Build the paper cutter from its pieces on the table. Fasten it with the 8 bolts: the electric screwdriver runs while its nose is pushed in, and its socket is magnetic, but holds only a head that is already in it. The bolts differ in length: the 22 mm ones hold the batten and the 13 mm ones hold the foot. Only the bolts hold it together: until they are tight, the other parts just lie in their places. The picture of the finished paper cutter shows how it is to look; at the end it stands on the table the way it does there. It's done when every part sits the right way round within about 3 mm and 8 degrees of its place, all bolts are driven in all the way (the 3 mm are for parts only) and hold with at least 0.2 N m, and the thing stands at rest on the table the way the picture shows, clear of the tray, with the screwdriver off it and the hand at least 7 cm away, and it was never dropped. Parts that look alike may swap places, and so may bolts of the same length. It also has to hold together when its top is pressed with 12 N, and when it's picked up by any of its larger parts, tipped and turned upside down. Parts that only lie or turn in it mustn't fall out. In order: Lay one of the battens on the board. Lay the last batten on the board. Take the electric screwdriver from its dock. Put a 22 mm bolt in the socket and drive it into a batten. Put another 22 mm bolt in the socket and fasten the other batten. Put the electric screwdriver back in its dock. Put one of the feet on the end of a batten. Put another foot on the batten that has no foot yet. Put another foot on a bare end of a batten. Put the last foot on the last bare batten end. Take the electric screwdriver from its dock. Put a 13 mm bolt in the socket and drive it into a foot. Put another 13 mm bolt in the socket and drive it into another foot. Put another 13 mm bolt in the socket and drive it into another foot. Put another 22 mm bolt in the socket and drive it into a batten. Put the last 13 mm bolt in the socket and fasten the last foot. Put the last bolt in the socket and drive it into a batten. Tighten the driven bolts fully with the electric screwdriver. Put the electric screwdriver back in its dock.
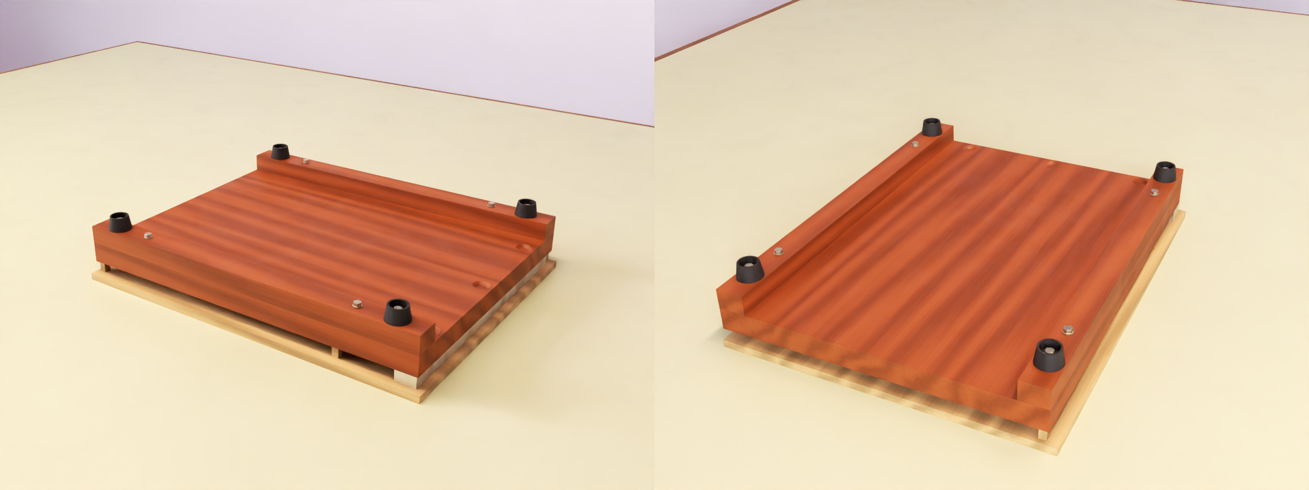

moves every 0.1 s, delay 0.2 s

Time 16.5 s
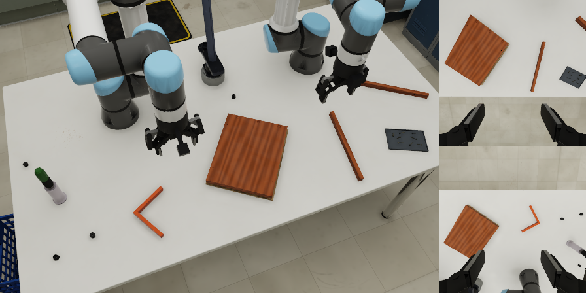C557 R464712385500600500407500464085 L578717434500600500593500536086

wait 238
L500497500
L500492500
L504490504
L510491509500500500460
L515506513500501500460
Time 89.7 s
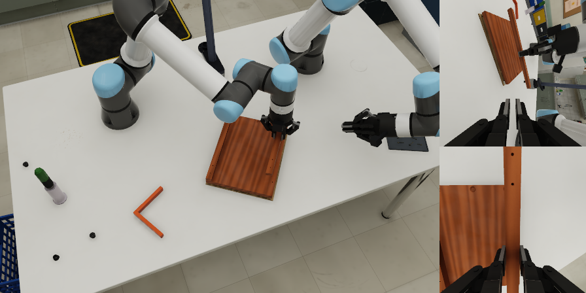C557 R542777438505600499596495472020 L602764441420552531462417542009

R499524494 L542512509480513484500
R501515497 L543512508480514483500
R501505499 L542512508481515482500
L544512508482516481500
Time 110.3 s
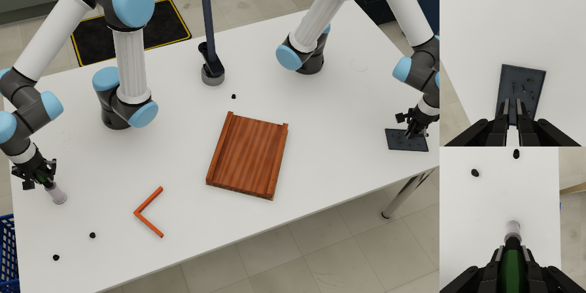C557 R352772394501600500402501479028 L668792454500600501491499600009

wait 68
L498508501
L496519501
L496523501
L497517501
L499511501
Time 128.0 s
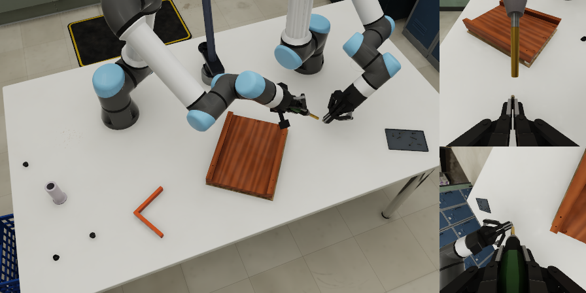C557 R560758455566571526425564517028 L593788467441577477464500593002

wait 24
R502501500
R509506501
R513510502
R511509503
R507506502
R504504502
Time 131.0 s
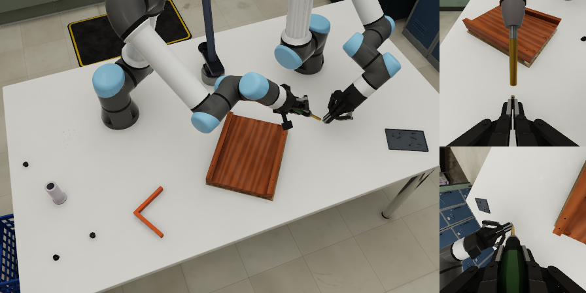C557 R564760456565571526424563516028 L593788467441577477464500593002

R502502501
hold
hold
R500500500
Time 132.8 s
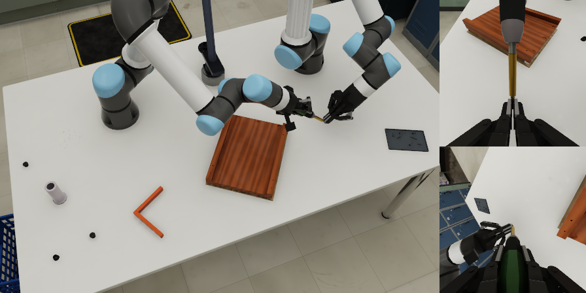C557 R566763457566571526425564517028 L593788467441577477464500593002

hold
R502501501496496499500
R501501500487486495500
R501501500479477492500
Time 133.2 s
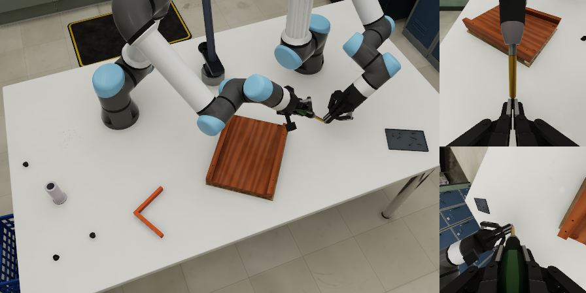C557 R566763457566571526425564515028 L593788467441577477464500593002

R500501499476473490500
R501501500475473490500
R501501500475473490500
R501501501476475491500
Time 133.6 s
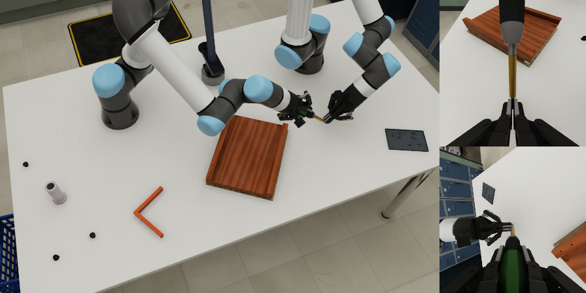C557 R566763457566571526436571469028 L593788467441577477464500593002

R501501501478477492500
R501501502482482493500
R501500501491491497500
hold
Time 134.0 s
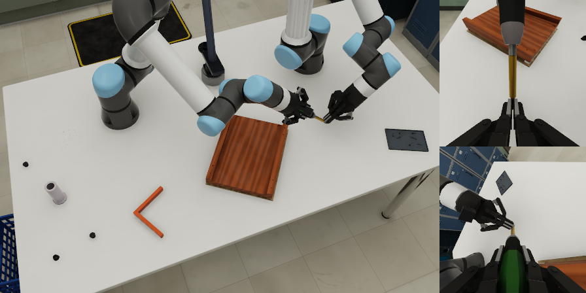C557 R567763457566571526464560428028 L593788467441577477464500593002

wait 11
R501501500
hold
hold
R501502501
hold
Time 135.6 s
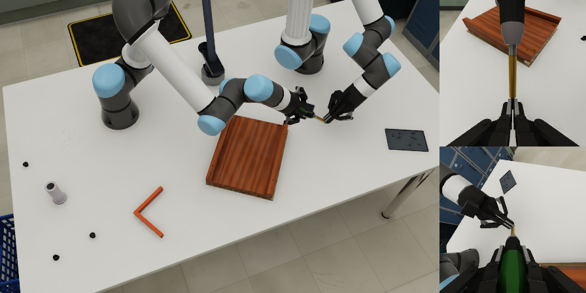C557 R567763457565571526468556424028 L593788467441577477464500593002

R501502499503502500500
R501501500511512504500
R502501501520522508500
R501501500524526509500
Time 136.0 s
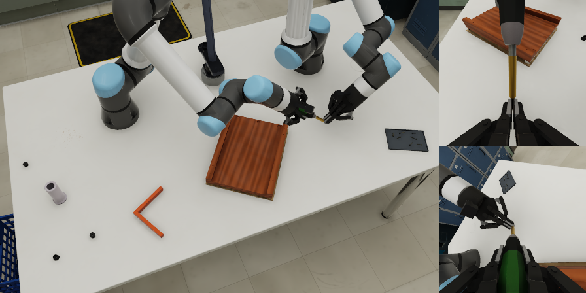C557 R567764457566571526465559427028 L593788467441578477464500593002

R501502499526527509500
R501502500525527509500
R501500500524527510500
R501500501522525509500
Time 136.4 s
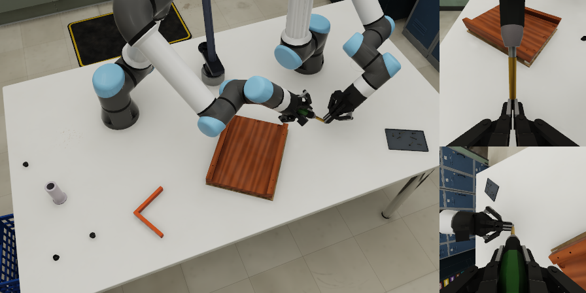C557 R567764457566571526436571471028 L593788467441577477464500593002

R501501500518520507500
R501501501510512504500
hold
hold
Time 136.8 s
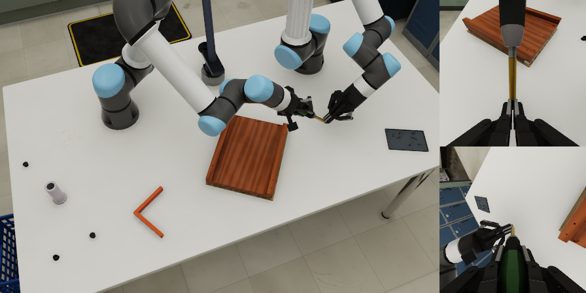C557 R567764457566571526425564515028 L593788467441577477464500593002

hold
hold
R501501499500500500500
hold
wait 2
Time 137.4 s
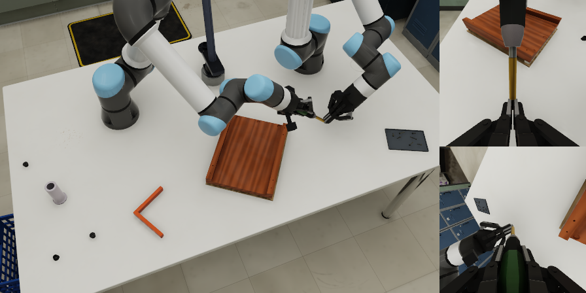C557 R567764457565571525425563517028 L593788467441577477464500593002

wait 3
L499499500500500501514
L499499500500500501510
hold
hold
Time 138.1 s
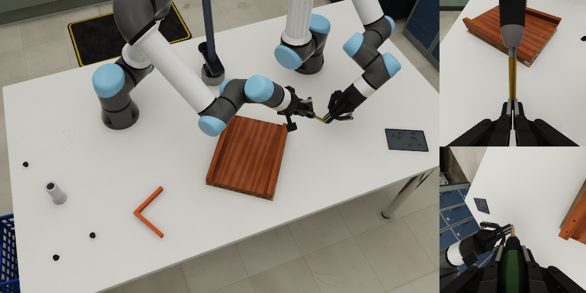C557 R567764457565571526424563517028 L593788467441577477464500593013

hold
hold
hold
hold
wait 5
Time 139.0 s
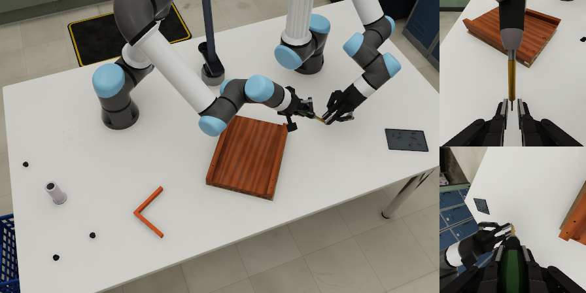C557 R567764457565571525424563517028 L592788467440577477464500593016

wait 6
R499499500
R497496499 L503497500
R493493498 L506493501
R486489497500499501500 L516488501500500499500
R478484497499499502500 L527485501501500498494
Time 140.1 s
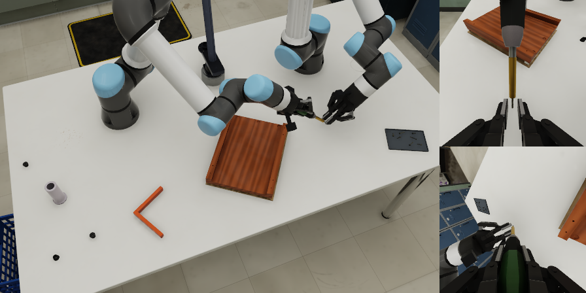C557 R566763457565571525425564517028 L593787467440577477464500593016

R469483501496498504500 L540487497504498495500
R462483504494496507500 L549491493506496493500
R460484508492495510500 L552495491507495490500
R460484510491494512500 L554498491509494488500
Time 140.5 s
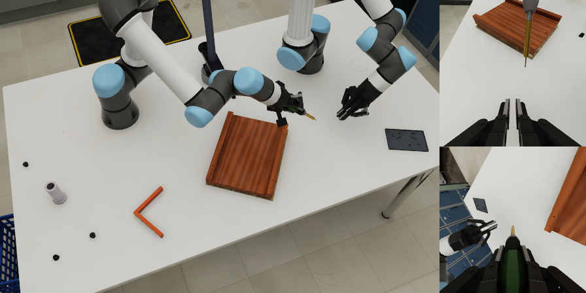C557 R555757456562575524422561512028 L607781467445581478462499592010

R463485509491493513500 L554500490509493486500
R466486508491492514500 L553502489509493485500
R468486510490491515500 L552502488509492485500
R468487510491491515500 L550501487508492485500
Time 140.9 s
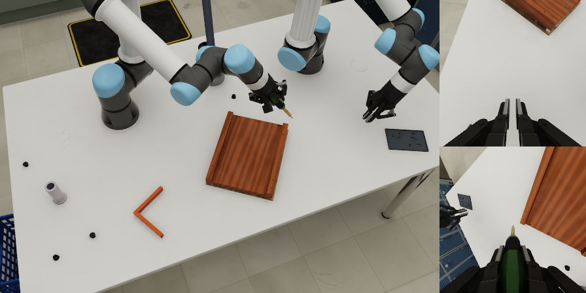C557 R538751460547587518412548497028 L631781463462591485453495588010

R467489510492492515500 L551502487507492484500
R466491511492491515500 L553504487507492485500
R466493510492491514500 L552508489506493486500
R466494508494492514500 L551512491505494488500
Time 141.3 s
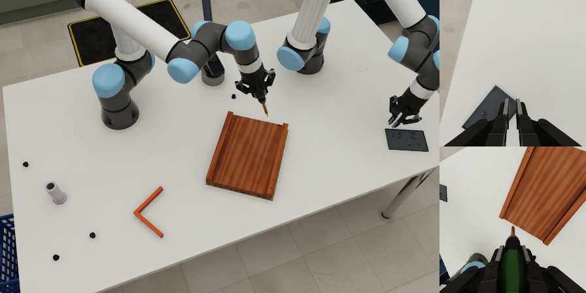C557 R524746464525596510406527480028 L653781458483598493441495581010

R466500508495493513500 L542516492503496491500
R466506508496494511500 L531520493501498494500
R469512507497496508500 L519518495500499496500
R473517505498497505500 L508514498500499498500
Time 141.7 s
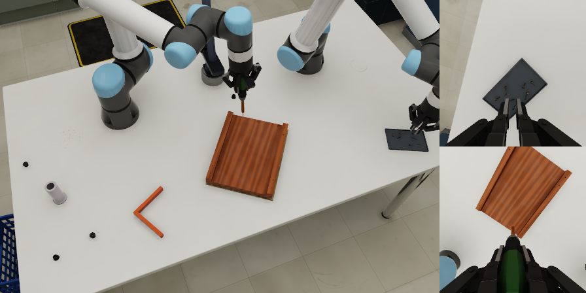C557 R509745468506600503406507467028 L673787454497600499435499576010

R482517503 L502507500
R492513502
R498507501 L500501500
hold
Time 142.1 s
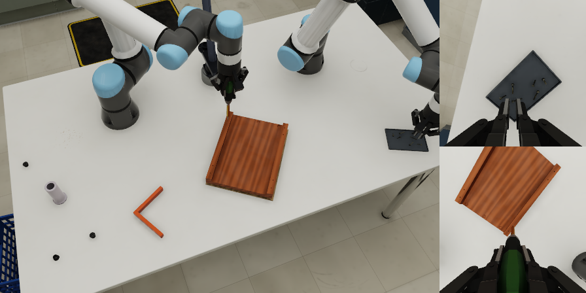C557 R499752469500600501407501464028 L677792454499600500434500575010

hold
hold
hold
hold
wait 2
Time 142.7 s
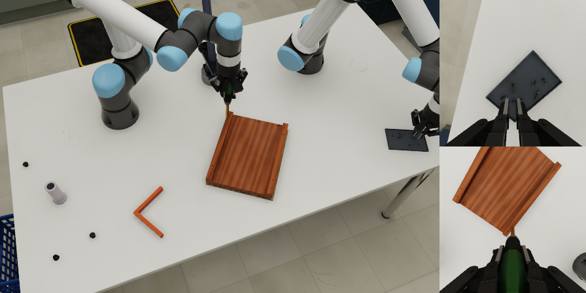C557 R499753469500600501407500464028 L677792454500600500434500576010

hold
hold
hold
hold
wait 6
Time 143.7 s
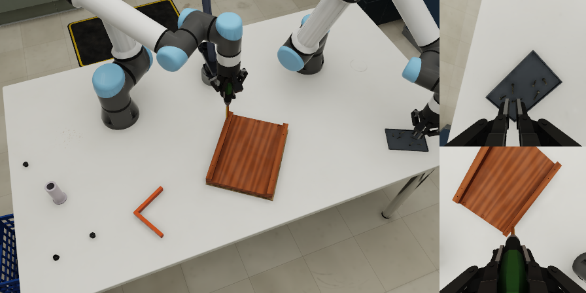C557 R499753469500600501407500464028 L677792454500600500434500576010

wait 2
R500501500
R501504500
R501506500
R500504500
R500502500
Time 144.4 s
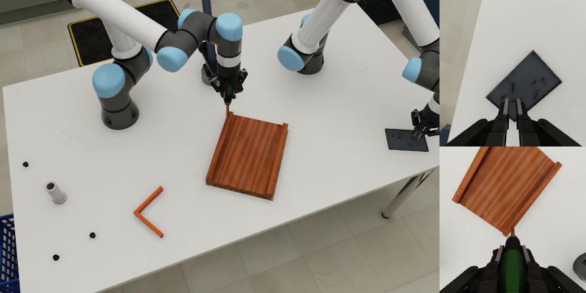C557 R499754469500600501407500464028 L677792454500600500434500575010

hold
hold
hold
hold
